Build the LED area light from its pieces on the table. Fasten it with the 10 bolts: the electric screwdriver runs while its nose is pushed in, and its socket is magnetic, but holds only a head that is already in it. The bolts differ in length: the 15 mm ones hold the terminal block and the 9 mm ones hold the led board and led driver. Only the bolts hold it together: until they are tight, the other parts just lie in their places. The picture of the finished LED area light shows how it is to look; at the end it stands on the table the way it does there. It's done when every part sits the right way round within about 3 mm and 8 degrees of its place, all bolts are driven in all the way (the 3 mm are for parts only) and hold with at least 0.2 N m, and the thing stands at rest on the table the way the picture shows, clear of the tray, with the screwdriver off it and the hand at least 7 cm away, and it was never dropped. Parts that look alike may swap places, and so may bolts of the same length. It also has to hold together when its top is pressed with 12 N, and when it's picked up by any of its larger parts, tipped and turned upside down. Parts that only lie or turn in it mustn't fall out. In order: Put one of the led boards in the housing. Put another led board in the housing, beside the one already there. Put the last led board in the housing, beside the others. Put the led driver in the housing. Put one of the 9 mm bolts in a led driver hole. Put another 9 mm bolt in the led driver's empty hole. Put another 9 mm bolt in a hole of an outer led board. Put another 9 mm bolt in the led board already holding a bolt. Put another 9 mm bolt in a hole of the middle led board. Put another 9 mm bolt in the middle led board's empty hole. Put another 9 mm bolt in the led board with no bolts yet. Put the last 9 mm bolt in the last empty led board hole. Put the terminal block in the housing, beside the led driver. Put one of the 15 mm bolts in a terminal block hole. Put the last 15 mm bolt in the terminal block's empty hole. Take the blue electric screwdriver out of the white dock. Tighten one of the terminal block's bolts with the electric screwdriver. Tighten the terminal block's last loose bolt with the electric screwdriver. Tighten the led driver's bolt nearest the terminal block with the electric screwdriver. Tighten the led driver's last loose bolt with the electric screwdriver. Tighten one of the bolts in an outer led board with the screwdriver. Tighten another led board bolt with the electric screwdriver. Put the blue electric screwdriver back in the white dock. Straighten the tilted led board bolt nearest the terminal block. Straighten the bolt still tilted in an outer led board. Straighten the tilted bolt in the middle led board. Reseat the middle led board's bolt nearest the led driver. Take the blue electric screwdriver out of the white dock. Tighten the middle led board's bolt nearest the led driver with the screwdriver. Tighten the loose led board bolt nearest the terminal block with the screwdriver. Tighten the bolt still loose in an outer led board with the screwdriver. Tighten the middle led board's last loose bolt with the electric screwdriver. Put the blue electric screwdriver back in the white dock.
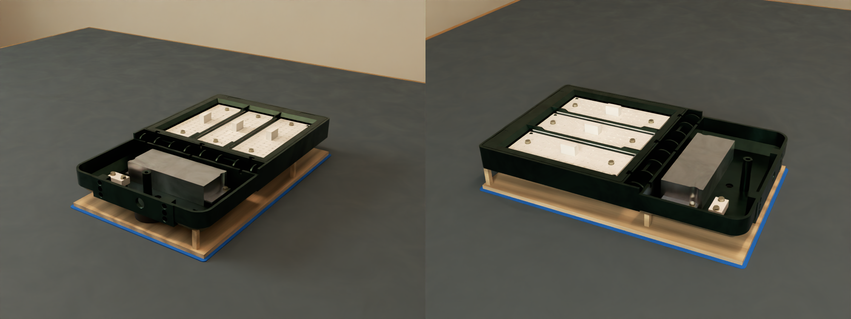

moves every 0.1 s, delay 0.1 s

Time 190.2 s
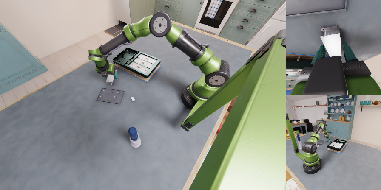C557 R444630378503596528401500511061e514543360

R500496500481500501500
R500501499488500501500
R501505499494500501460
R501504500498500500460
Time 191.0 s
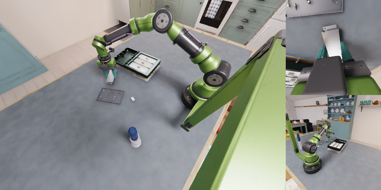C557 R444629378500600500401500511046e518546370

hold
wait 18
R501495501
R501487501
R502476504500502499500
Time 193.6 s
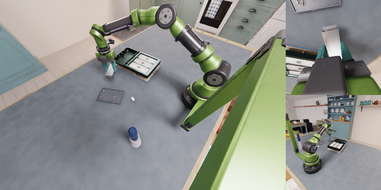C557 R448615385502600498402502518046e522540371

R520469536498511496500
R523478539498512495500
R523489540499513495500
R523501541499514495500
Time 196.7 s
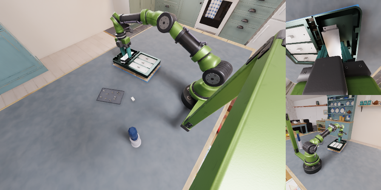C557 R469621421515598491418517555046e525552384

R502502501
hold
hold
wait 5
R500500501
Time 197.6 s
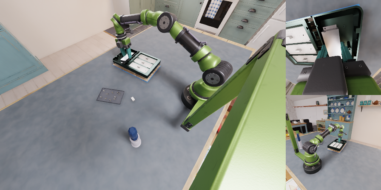C557 R470622421514598490418517555046e525552385

R500500500500500500515
R500500500500500500507
hold
hold
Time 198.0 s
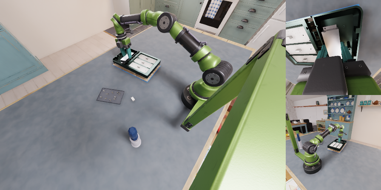C557 R470622421514598490418517555046e525552385

hold
hold
R500501499
hold
hold
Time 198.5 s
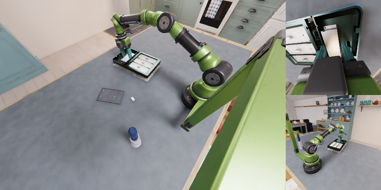C557 R470622421514598490418517555053e525552385

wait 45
R499496500
R499488500500500500495
R498479495500499501500
R497473485499497501485
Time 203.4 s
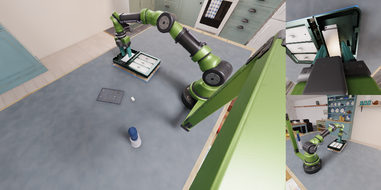C557 R469619421514598490418517555053e525552384

R493476472499494502500e507477492
R489485461499490503486
R487490454499488503500
R487491449498488503494
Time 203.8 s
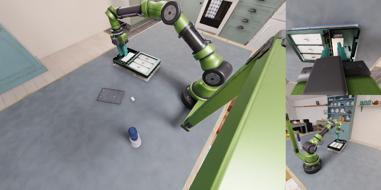C557 R466611408512599491412515545027e528543381

R487492448498488504500
R486493447499487504495
R486494448499487503500
R488497449499488503500
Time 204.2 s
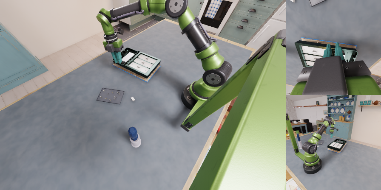C557 R459607385509599491404511527016e528534373

R489501449499488504500
R489503448499488504496
R489503447499487503500
R490505448499487503500
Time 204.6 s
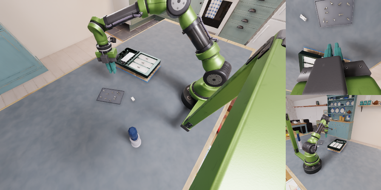C557 R454608363505599491401506509012e527531367

R490505451499488504500
R490505455500489503500
R491503463500491503500
R493501474500494502500
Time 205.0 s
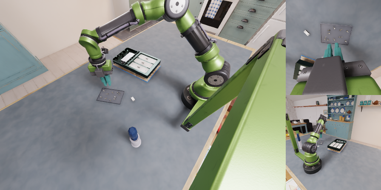C557 R450610343502600492400502491012e523531360

R496500486499497501500
hold
R500500499
hold
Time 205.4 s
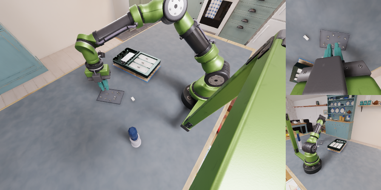C557 R448610337501600491401500487012e521532357

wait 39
R500500500500500500505
R501503501499496499500
R503506503498491498504
R505511505495486497500
R507515507493480496500e494516516
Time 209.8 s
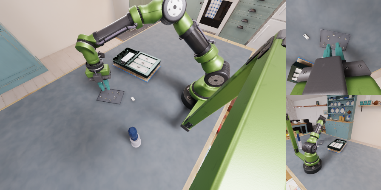C557 R449611338503599489402501481017e520533358

R507518508491477496500
R506520509490476496500
R505521507491479497500
R504522506493484498500
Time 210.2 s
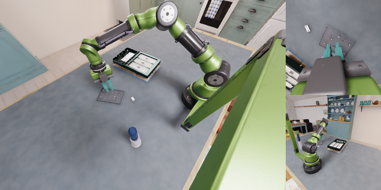C557 R452619342515596478415502448016e516543365

R502521504496490499500
R501518502
R500510500500499500500
R500504500
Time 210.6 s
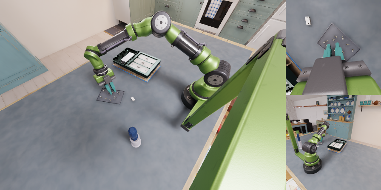C557 R453628343519595476422500437016e514548367

hold
R500500500
hold
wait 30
R499501502
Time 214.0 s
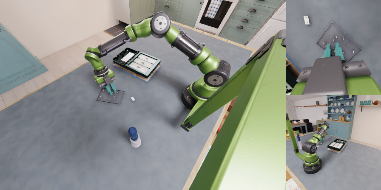C557 R453628343519595476422500437016e514548367

R497504506500501500500
R496507507
R497507504500501500500
R498506502
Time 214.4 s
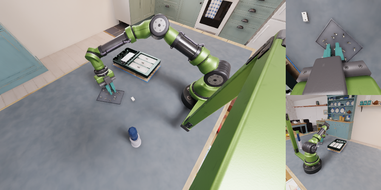C557 R451630345519595475421500438016e514550367

R500507500
R500506500
hold
hold
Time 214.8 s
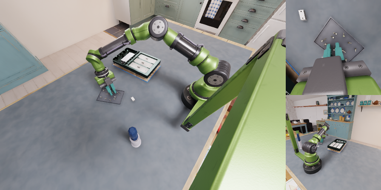C557 R451632345519595475421500438016e513551367

R500500500500500500494
hold
R500500500500500500494
hold
R500500500500500500497
hold
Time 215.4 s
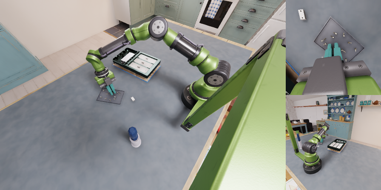C557 R451632345519595475421500438009e513552367

R500500500500500500497
hold
hold
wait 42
R501496500
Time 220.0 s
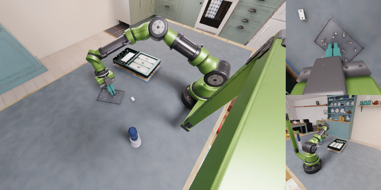C557 R451632345519595475421500438006e513552367

R501487500
R501478503500502500500
R503471511501507500500
R506472522502514500500
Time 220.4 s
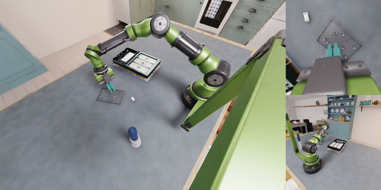C557 R452626346518595475420500440006e514549367

R509481535504521501500
R510489542504525501500
R510490545503527501500
R509490545502528501500
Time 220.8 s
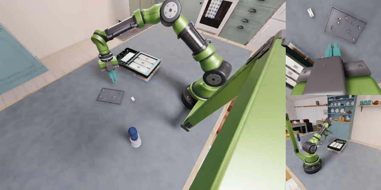C557 R456618361509597476405501469006e523540373

R509491546502528501500
R510492547501527501500e521493516
R511493548500528501500
R511495548500528501500
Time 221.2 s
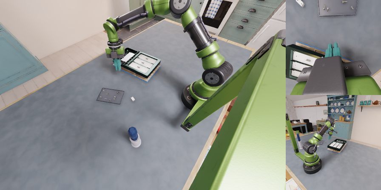C557 R460614381497597476400500510006e533535379

R510497547500528501500
R509498548498528501500
R510498551497528502500
R510499549497526502500
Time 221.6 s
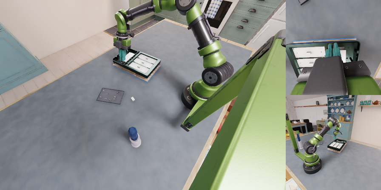C557 R465613402486597478413499550006e540534384

R509501543497524502500
R506507532497518501500
R504517519498510500500
R502520508500504500500
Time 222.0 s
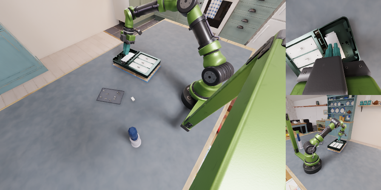C557 R468615418477595479433500574006e544537390

R501515503
R500509501
R500506500
R500504500500500500507
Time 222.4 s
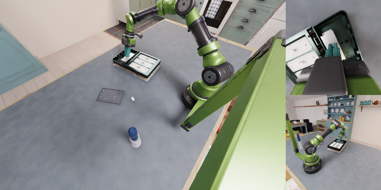C557 R469620420477595480435500576006e544540391

hold
hold
hold
hold
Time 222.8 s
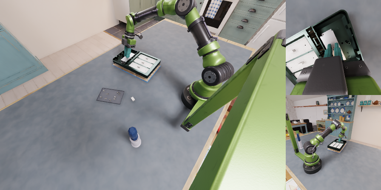C557 R469621420477595480435500576013e544541392

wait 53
R500500500499500501500
R500500500496499504500
R500499501491498508500
R500498501486497514500
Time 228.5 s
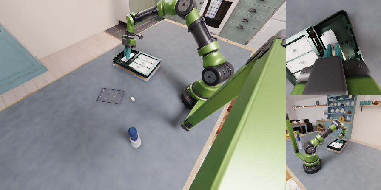C557 R469621420474594477434500575013e545541393

R500497500483496518500
R500496500481496521500
R500496500479497522500
R501497501479499521500
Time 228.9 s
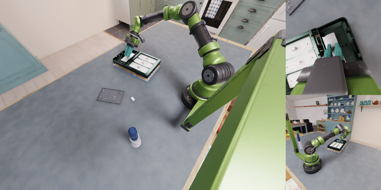C557 R469620420455577455430500572013e554551402

R501498501480500520500
R502499501483500517500
R502500501486500513500
R501500501491500508500
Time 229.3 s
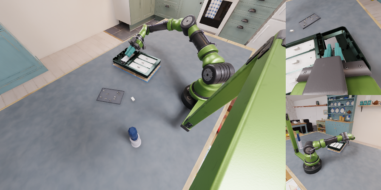C557 R469619420437545437429500571013e561567409

R500500500495500505500
R500500499497500503500
R501501500498500502500
R501501500498500502500
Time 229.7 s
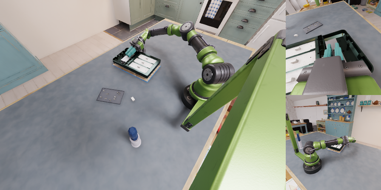C557 R470619421433533433429500571013e562573410

R500501500498500502487
R500500500498500501500
hold
hold
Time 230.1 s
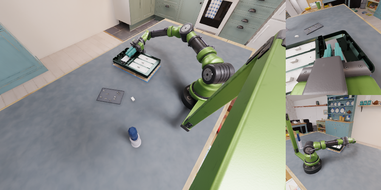C557 R470619421432529432429500571013e562575410

hold
hold
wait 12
R499498501502500498500
R499494501506500494500
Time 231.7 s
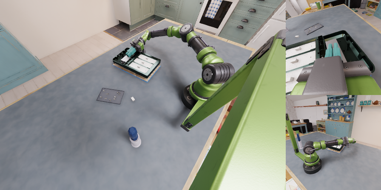C557 R470619421432529432429500571006e562575410

R499490500512500489500
R499489499517500484500
R498491497520499481500
R497494494520497479500
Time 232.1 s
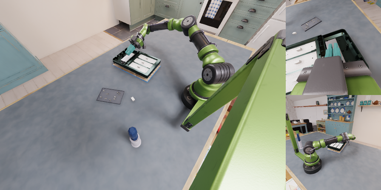C557 R469616421438549439430500571006e561563408

R495497490520495478500
R492500486519493478500
R491502484518492478500
R492503482517491477500
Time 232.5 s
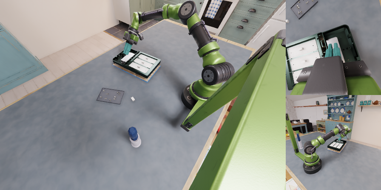C557 R467614417463581455425503566006e549548398

R492503482517491477500
R492503481517491477500
R493504483516492479500
R494507486513493482500
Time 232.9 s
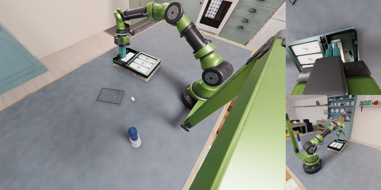C557 R464615409499597475420515558006e530546386

R497511490509496488500
R500514493504498494500
R502515497
R502514499
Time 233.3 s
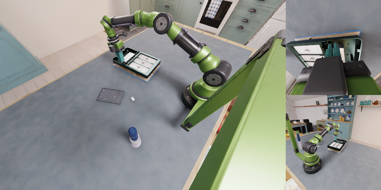C557 R462620404519597489420522555006e520551378

R502510500
R501505500
hold
hold
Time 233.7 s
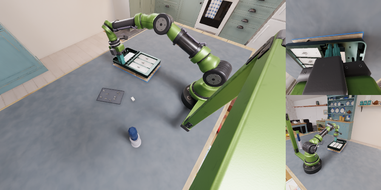C557 R463624404519597489420523555006e520551378

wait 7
R501501500
R501503500
R501504501
R501504501
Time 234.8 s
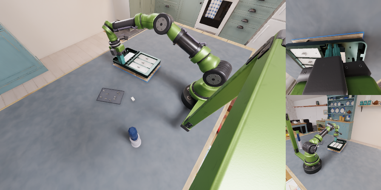C557 R463625404519597488420523555006e521551379

R501503501
R501502500
hold
R501503500
R500504501
hold
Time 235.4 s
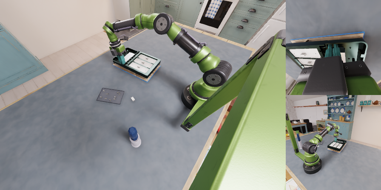C557 R463625404519597488420523555006e521552379

R500500500
hold
hold
hold
hold
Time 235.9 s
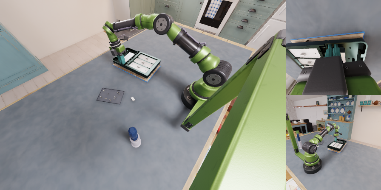C557 R463625404519597488420523555006e521552379

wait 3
R501500501
R501501501
hold
R499501501
hold
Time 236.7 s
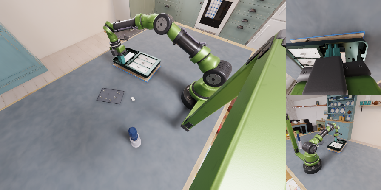C557 R463625405519597488420522555006e521552379

R499500500
R499500499
hold
R500500499
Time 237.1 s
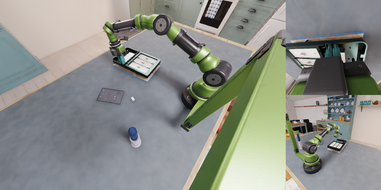C557 R463626405520597488420523555006e520552379

R501499499
hold
R501500500
R501500501
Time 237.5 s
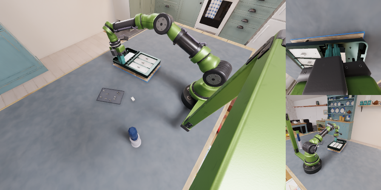C557 R463625404519597489420522555006e521551379

hold
R500501501
hold
R500502500
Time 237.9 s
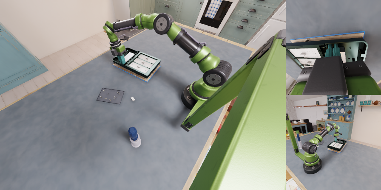C557 R463625405519597488420523555006e521551379

R500503500
R500503500
R500502499
R499502500
